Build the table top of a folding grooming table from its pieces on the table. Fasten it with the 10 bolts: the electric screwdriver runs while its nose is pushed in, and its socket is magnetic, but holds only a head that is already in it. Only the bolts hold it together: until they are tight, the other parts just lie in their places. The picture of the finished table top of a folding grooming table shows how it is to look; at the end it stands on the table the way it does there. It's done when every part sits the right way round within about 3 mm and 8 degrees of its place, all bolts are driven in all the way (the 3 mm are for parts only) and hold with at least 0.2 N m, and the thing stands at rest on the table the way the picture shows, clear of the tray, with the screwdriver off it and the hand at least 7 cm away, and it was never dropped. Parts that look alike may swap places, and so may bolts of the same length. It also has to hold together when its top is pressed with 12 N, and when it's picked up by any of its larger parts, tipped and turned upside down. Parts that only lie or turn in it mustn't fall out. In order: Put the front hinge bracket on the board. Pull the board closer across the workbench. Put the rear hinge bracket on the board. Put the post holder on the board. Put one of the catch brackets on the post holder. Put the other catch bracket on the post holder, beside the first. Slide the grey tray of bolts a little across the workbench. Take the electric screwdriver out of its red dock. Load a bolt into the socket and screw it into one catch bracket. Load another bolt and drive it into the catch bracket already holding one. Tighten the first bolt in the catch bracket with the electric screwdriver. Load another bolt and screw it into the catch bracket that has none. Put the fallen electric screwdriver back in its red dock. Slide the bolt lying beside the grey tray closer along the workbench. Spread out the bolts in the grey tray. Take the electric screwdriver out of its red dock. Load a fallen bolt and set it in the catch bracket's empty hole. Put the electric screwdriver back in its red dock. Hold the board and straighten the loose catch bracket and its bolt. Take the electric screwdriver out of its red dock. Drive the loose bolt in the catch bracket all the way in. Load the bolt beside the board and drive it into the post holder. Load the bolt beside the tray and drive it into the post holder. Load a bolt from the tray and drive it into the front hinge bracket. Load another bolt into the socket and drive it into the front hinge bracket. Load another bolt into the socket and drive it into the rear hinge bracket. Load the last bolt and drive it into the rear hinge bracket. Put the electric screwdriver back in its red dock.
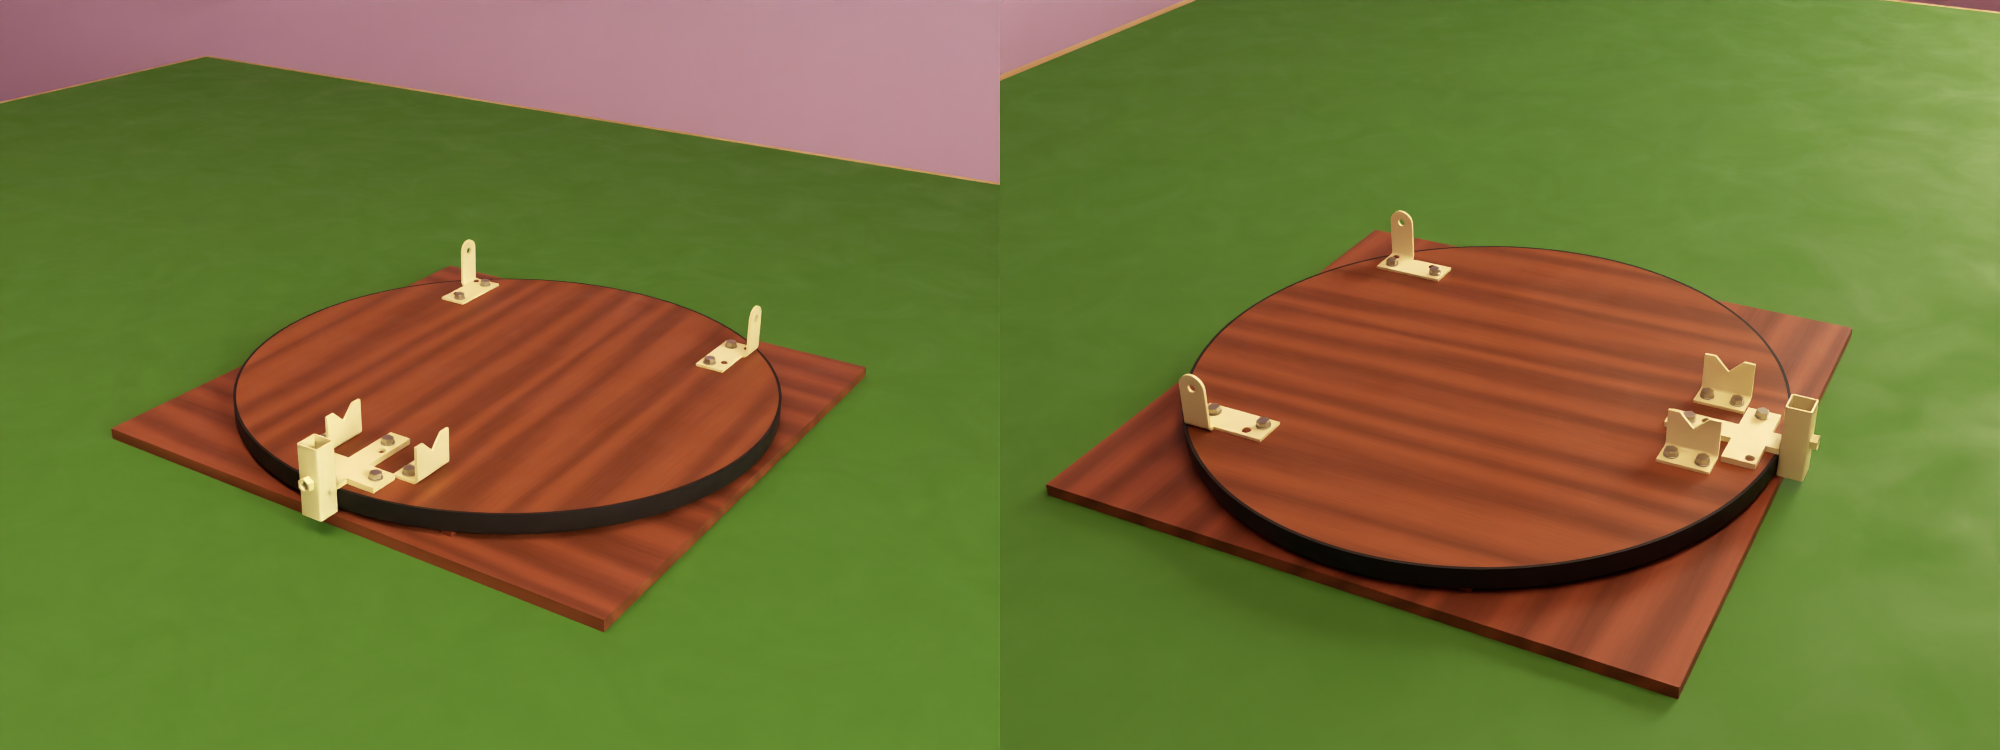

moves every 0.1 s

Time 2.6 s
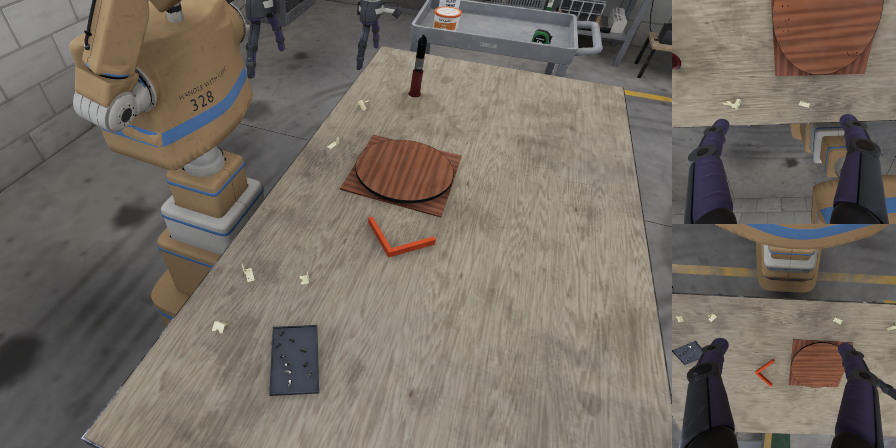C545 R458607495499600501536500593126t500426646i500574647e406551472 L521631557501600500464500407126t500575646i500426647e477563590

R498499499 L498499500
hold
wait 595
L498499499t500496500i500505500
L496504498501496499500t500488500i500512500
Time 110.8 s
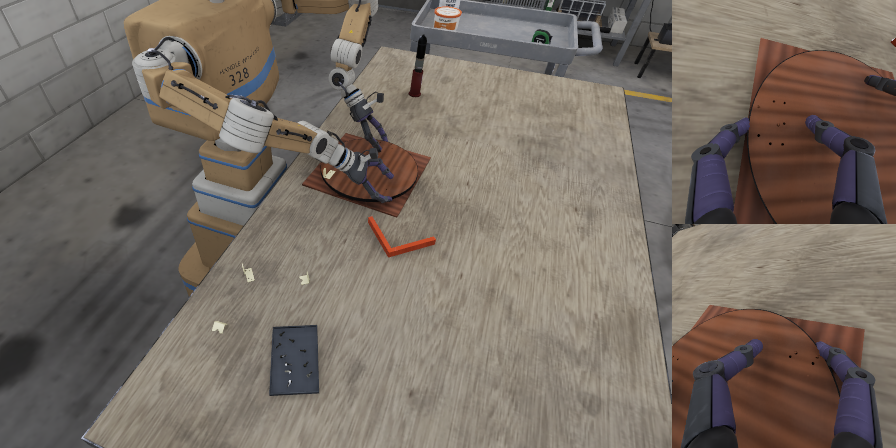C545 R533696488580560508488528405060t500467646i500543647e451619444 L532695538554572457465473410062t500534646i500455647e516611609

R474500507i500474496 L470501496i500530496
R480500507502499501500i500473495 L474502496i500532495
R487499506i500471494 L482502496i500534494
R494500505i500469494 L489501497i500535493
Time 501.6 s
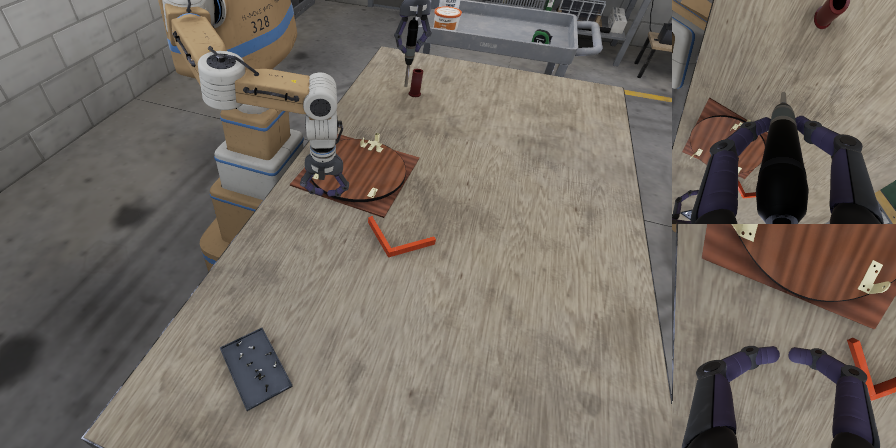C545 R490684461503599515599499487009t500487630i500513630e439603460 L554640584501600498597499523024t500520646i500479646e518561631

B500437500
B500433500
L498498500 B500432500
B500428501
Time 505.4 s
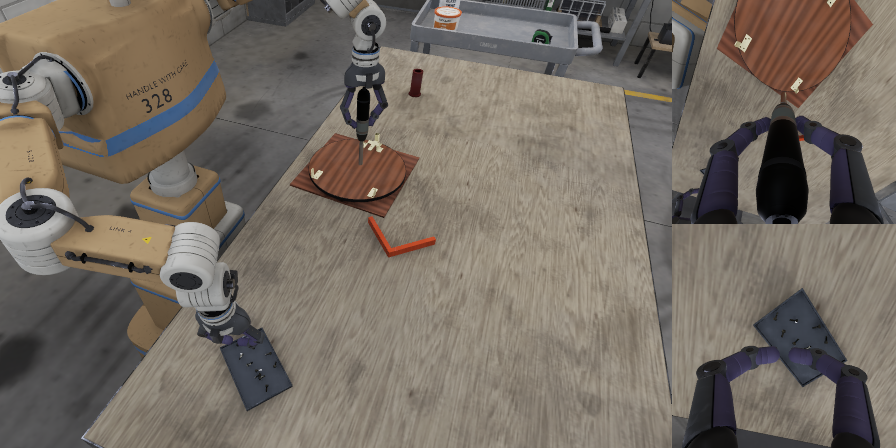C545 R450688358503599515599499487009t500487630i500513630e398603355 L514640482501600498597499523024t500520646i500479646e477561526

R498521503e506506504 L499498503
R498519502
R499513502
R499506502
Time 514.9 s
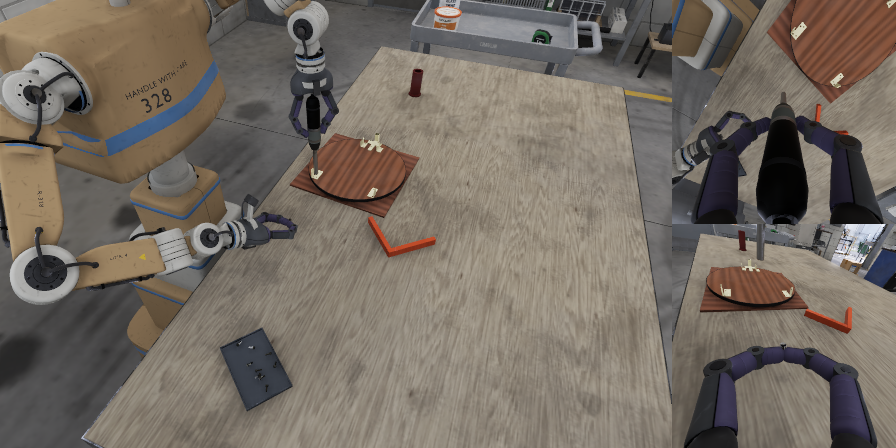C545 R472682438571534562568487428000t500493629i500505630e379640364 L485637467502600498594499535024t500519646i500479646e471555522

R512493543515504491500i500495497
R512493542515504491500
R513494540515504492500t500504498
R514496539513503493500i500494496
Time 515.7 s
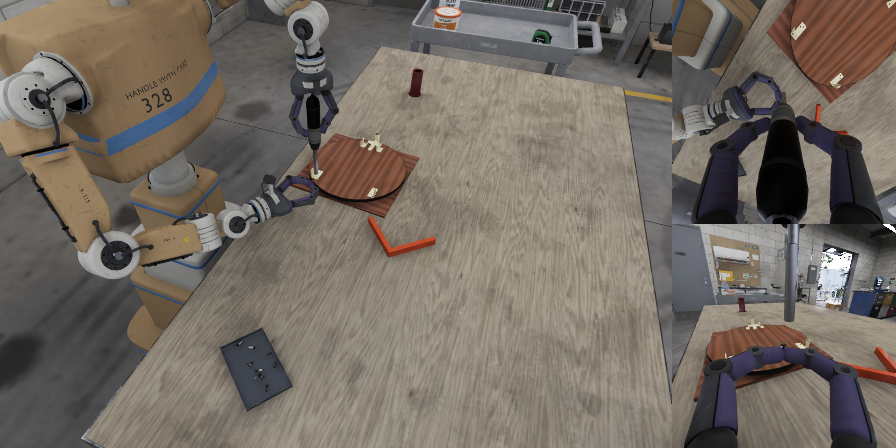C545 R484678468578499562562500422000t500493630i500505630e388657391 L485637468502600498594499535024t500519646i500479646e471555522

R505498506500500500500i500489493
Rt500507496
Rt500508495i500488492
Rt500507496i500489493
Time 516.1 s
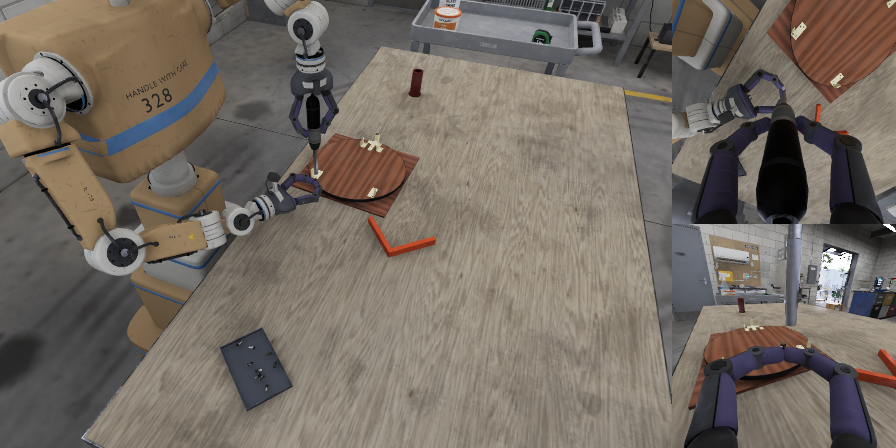C545 R486678469578499562562501422000t500493630i500505631e389657392 L485637468502600498594499535024t500519646i500479646e471555522

Rt500504497i500492495
Rt500503499i500495497
Rt500503498
hold
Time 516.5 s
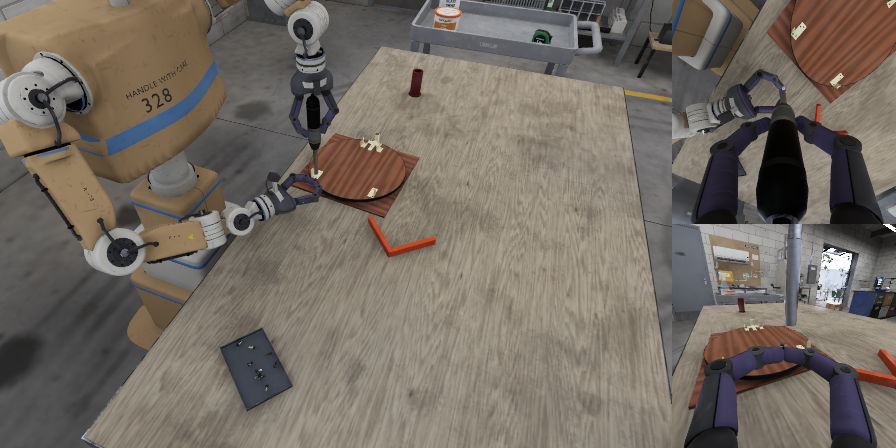C545 R486678469578499562562501422000t500493630i500505631e389657392 L485637468502600498594499535024t500519646i500479646e471555522

hold
hold
hold
hold
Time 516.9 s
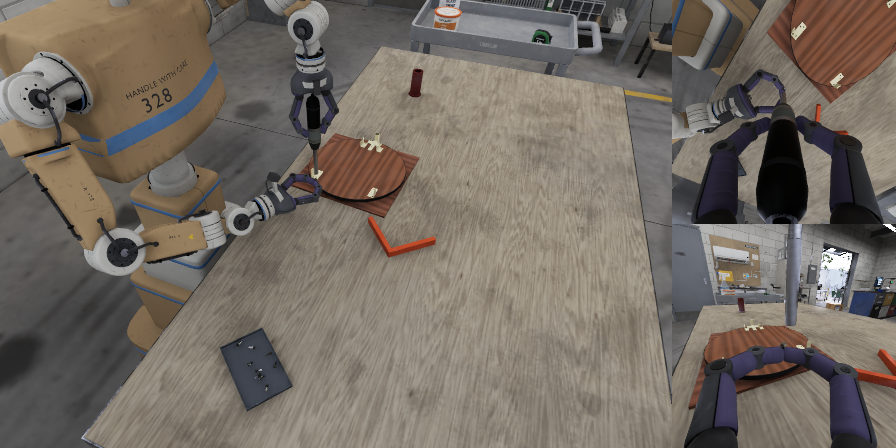C545 R486678469578499562562501422000t500493630i500505631e389657392 L485637468502600498594499535024t500519646i500479646e471555522

hold
hold
hold
hold
hold
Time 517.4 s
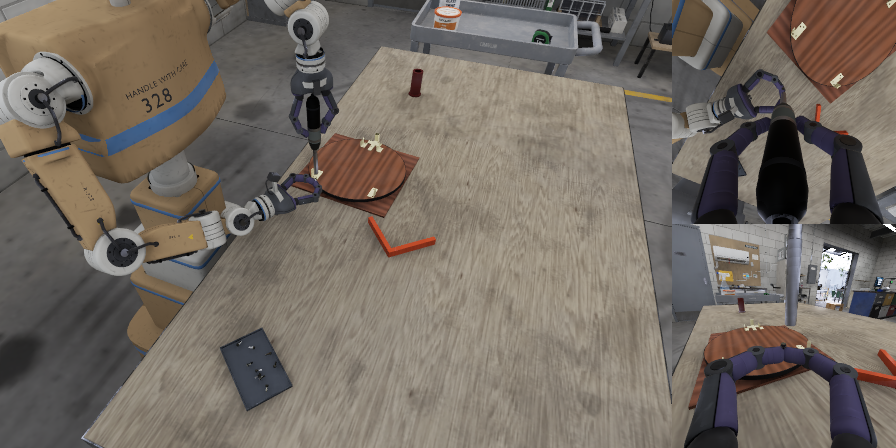C545 R486678469578499562562501422000t500493630i500505630e389657392 L485637468502600498594499535024t500519646i500479646e471555522

hold
hold
hold
hold
hold
hold
hold
hold
hold
Ri500495497
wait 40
R499498501
R499494499
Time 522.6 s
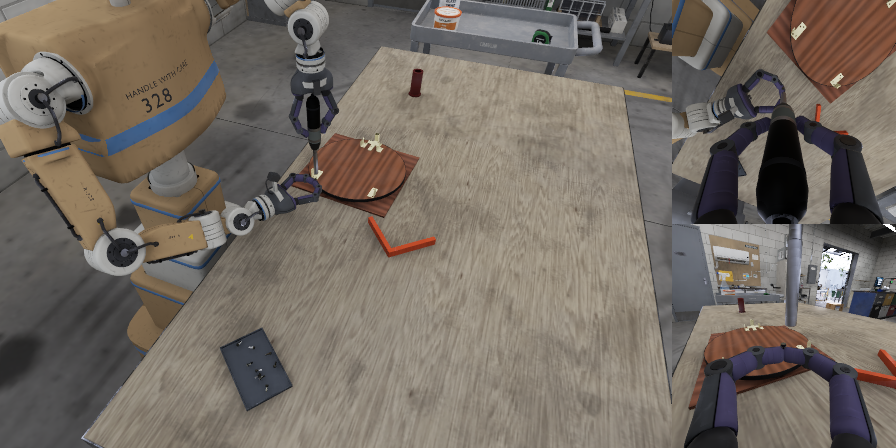C545 R486678469578499562562501422000t500493630i500505630e389657392 L485637468502600498594499535024t500519646i500479646e471555522

R499490497
R500488496
R500489497
R499491498
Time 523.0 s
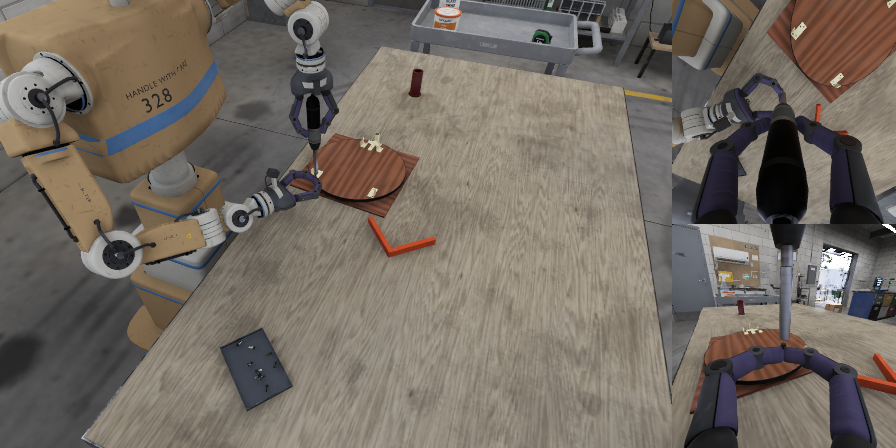C545 R486673467578499562562501422000t500493630i500505630e389656389 L485637468502600498594499535024t500519646i500479646e471555522

R499494500
R499496501
R499496501500502500500
R499497501500508499500
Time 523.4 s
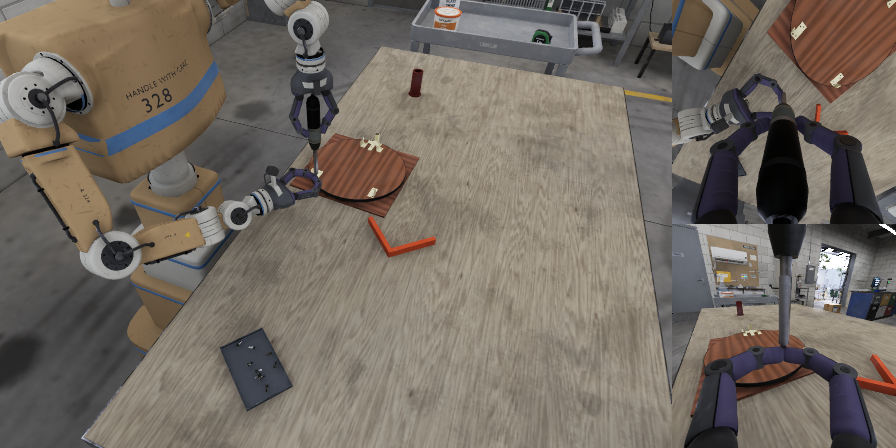C545 R486672467579499561561501421000t500493630i500505630e389656389 L485637468502600498594499535024t500519646i500479646e471555522

R499498502500514499500
R498498503500517500500
R498498502500514500500
R499499500500502500500
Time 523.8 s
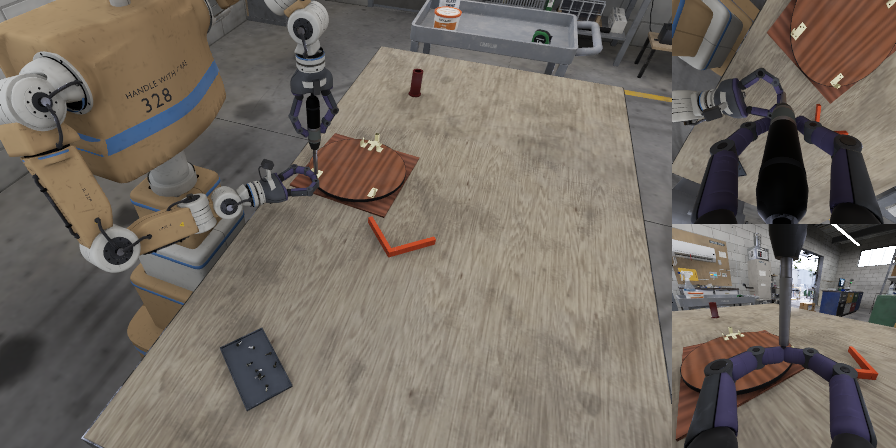C545 R486672468590499544544501410000t500493630i500505630e383661398 L485637468502600498594499535024t500519646i500479646e471555522

R500499499500490500500
R500499498500484500500e517485474
R500499499500482500500
R500499500500482500500
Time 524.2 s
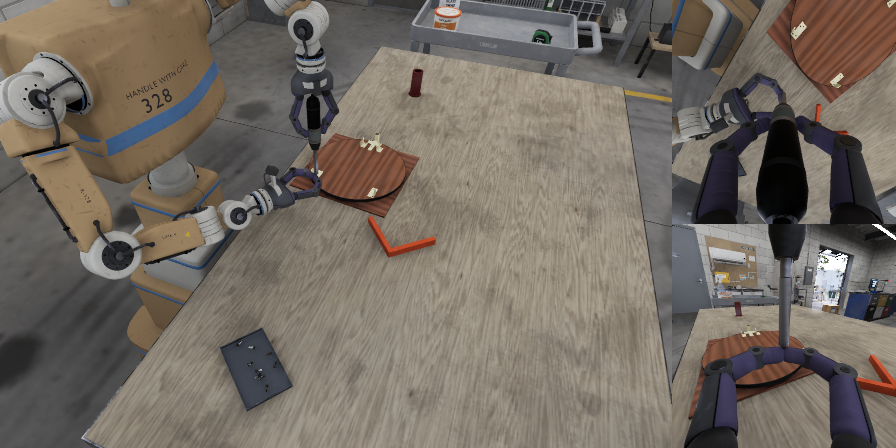C545 R486672467580498560560500420000t500493630i500505630e389656390 L485637467502600498594499535024t500519646i500479646e471555522

R500499501500482500500
R499499500500482500500
R499498499500486500500
R499498500500498500500
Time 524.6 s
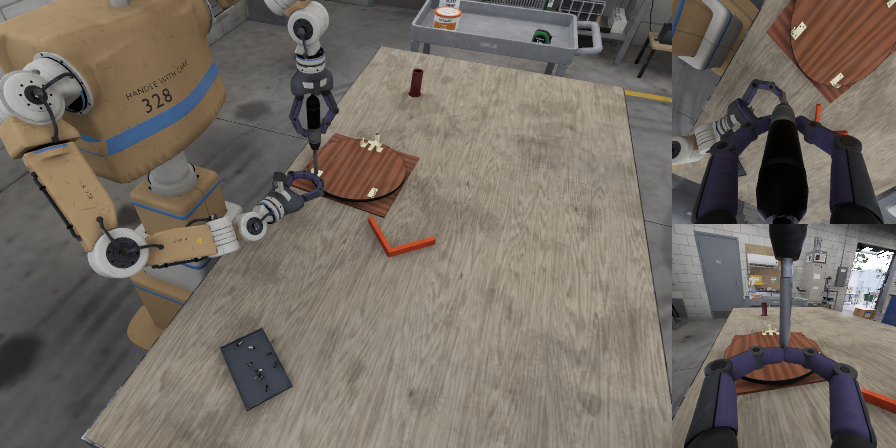C545 R486672467563498577577500437000t500493630i500505630e396650385 L485637467502600498594499535024t500519646i500479646e471555522

R499499501500509500500
R499499501500508500500
hold
R500498501500501500500
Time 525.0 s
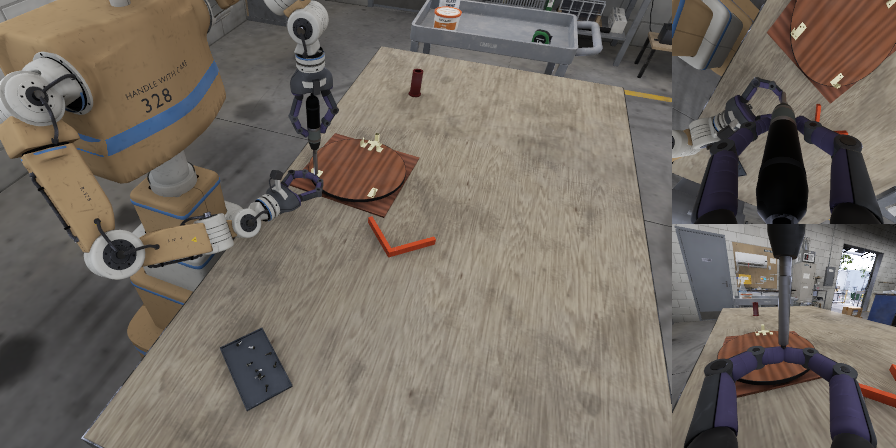C545 R486672467569498572572501431000t500493630i500505630e393653386 L485637468502600498594499535024t500519646i500479646e471555522

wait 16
Li500535482
hold
hold
hold
hold
R499499501t500502499i500496498
Rt500498500i500502499
Rt500493501i500508500
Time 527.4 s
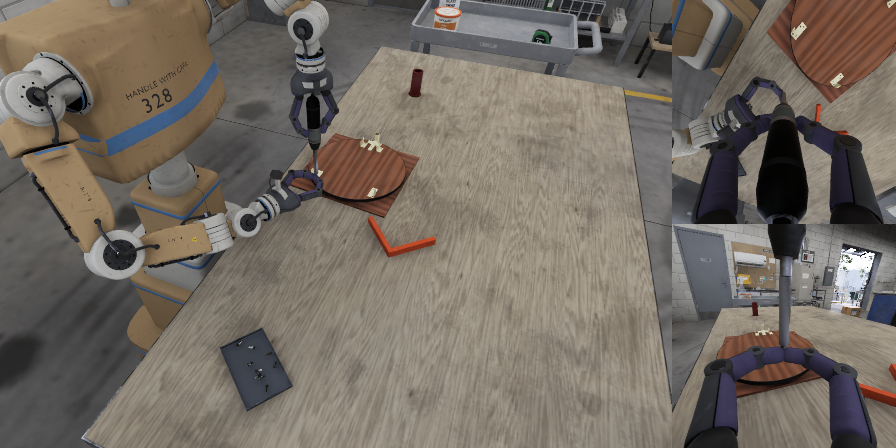C545 R486672468570498571571501430000t500493630i500505630e393653386 L485637468502600498594499535024t500519646i500479646e471555522

Rt500491500i500511500
Rt500493500
hold
R499499500
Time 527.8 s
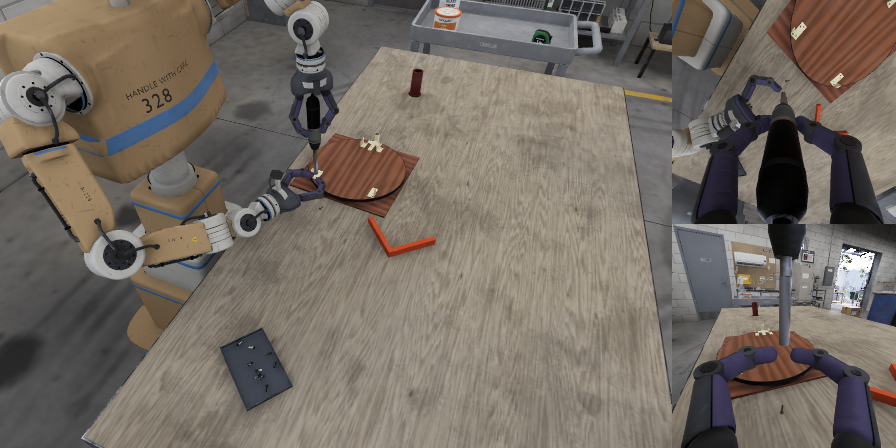C545 R486672468570498571571501430013t500485630i500514630e393653386 L485637468502600498594499535024t500519646i500479646e471555522

hold
hold
hold
hold
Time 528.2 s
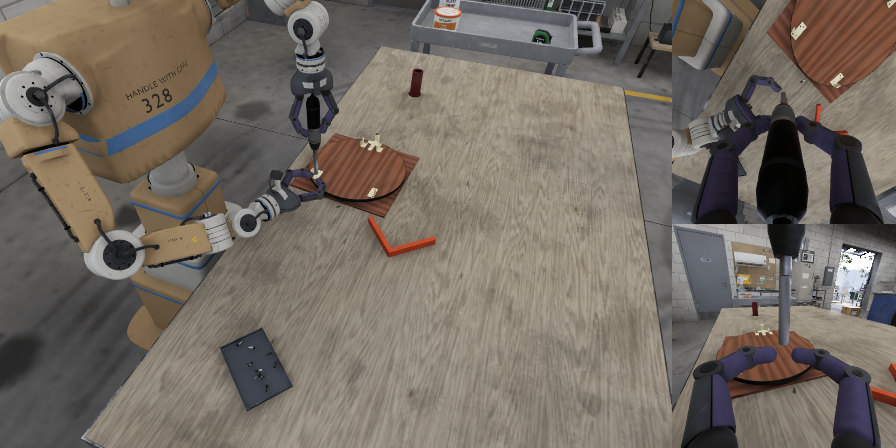C545 R486672467570498571571501430015t500484630i500516630e393653386 L485637468502600498594499535024t500519646i500479646e471555522

hold
hold
hold
hold
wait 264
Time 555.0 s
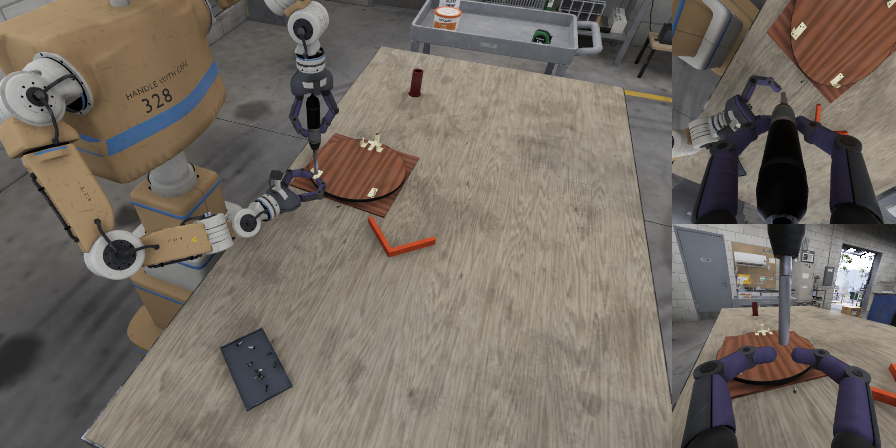C545 R486672467570498571571501430015t500484630i500516630e393653386 L485637468502600498594499535024t500519646i500479646e471555522

R498499499
R494499496499500500500
R490499490497499499500 L502498503
R486500484495499496500e493492483 L506499505500501500500
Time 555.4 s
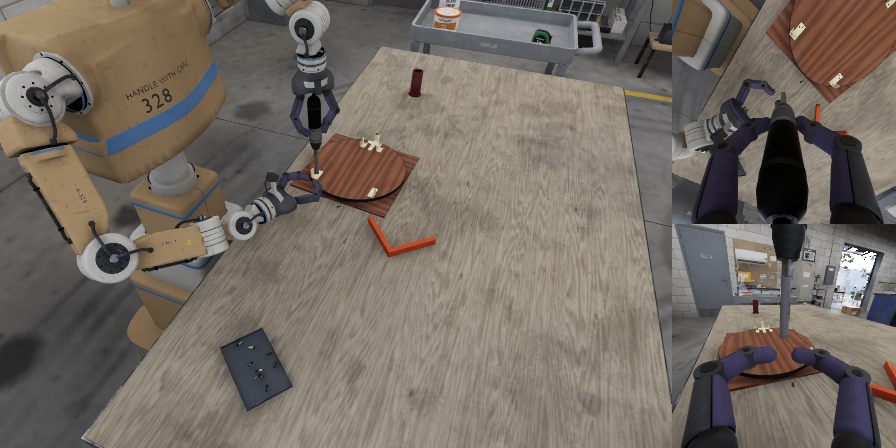C545 R483672464569499572572498431015t500484630i500516630e391652383 L486637468502600498594499535024t500519646i500479646e471555522

R485501480489497492500t500502500i500498500 L514500508500502500500
R486501478481494487500t500504498i500494497 L523501512500503500500
R488502475475492482500t500507497i500490495 L533502517500504500500
R491503474471491478500t500508496i500488494 L539502520500505499500
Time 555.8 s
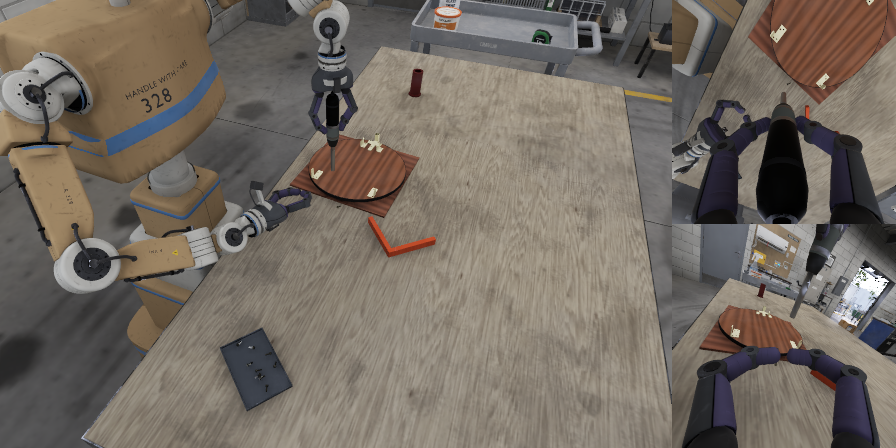C545 R478674453564507577573461443003t500489628i500509627e389645373 L498638474501600498595500530024t500519646i500479646e473556525

R493504475468489476500 L539502521501505499500
R493504477467487475500t500496503i500505504 L536501518501505499500
R492504476467486474500i500507505 L529500514500504499500
R491504475468485474500e507470483 L516499509500502499500
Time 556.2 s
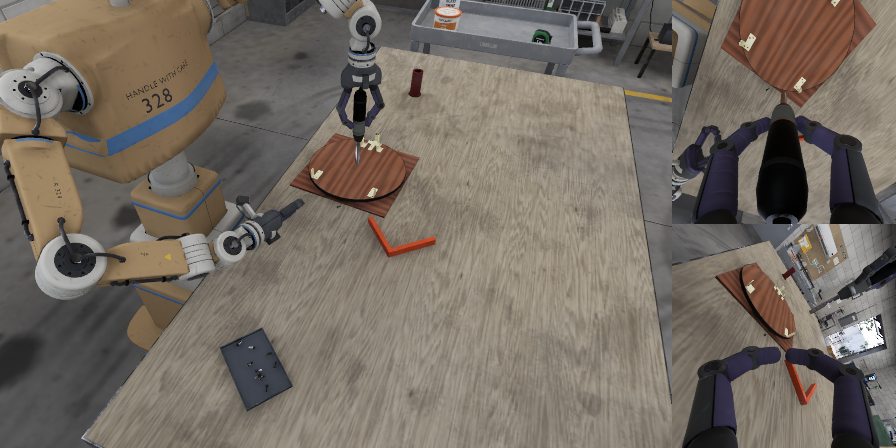C545 R475676442555523581555417486006t500488629i500510629e390634363 L513640481501600499597499524024t500519646i500479646e475559525

R491504475468484474500 L507499505
R491504474468482474500
R492504475469481475500
R492504475469480475500
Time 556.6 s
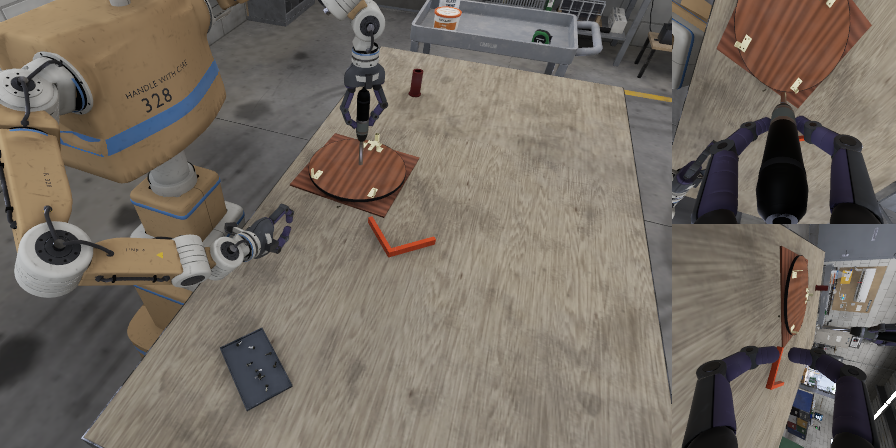C545 R472679432547538580521408532008t500487630i500512630e392622357 L514640481502600499597499524024t500519646i500479646e475559524

R492505475469479475500
R494504476471478476500
R494504475471476477500e510474496
R493505476471475478500
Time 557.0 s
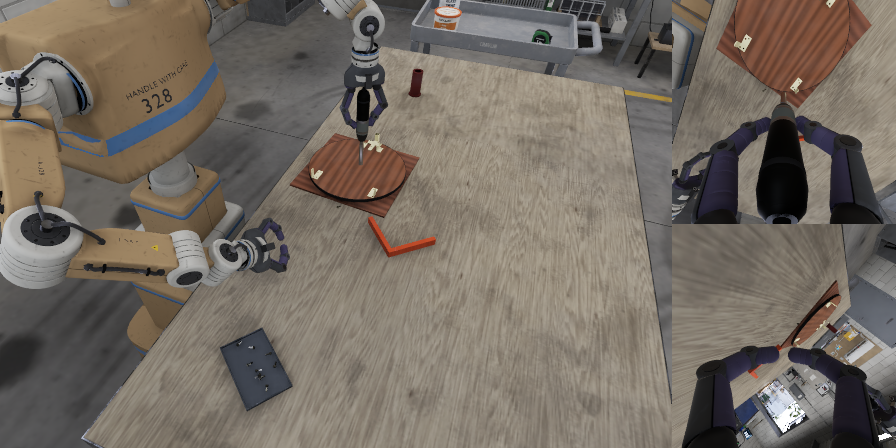C545 R468682419538558572466437570008t500487630i500512630e394611354 L514640481502600499597499524024t500519646i500479646e475560524

R493505476472474478500
R493504476472473478500
R493504476472472480500
R493505476472470481500
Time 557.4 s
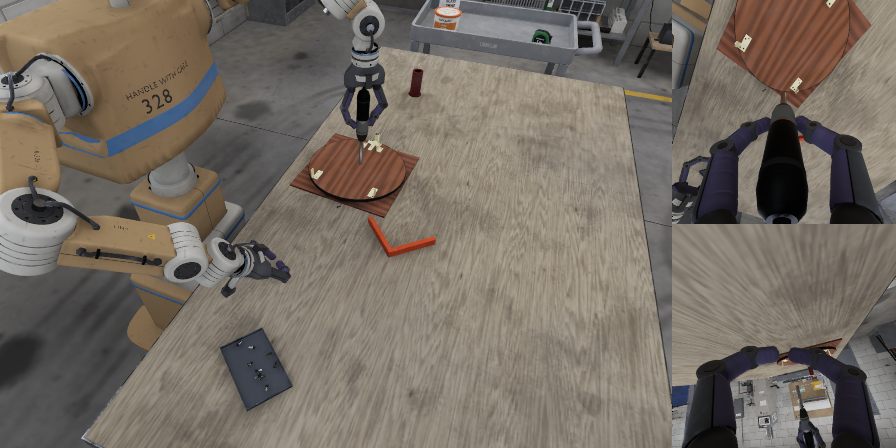C545 R465685408533574559423484562008t500487630i500512630e396602353 L514640481502600499597499524024t500519646i500479646e475560524

R493506475473469482500
R492506476474468484500e506489502
R492505476474467486500e505493502 Le499499497
R492505475475466487500e504495502
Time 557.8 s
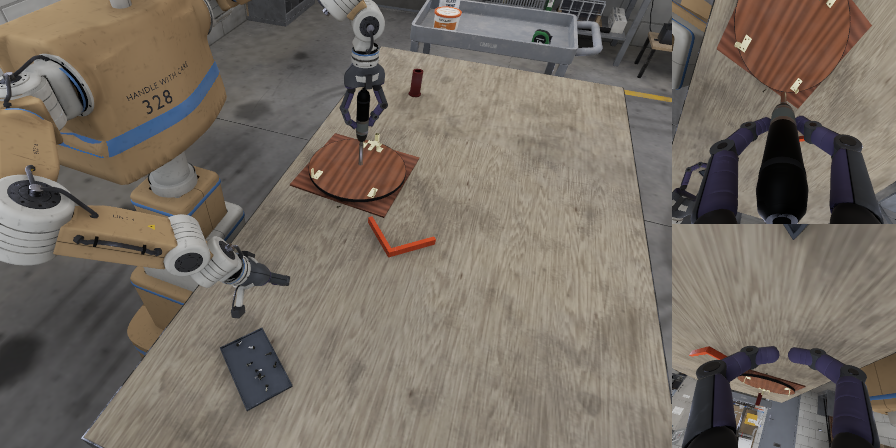C545 R462688396528586543404523518008t500487630i500512630e397596353 L514639481502600499597499524024t500519646i500479646e475560524

R492505474476466488500 Le500499498
R492506475476465490500e507496504
R493504475476465492500 Le501500497
R491508473476463494500e507500504
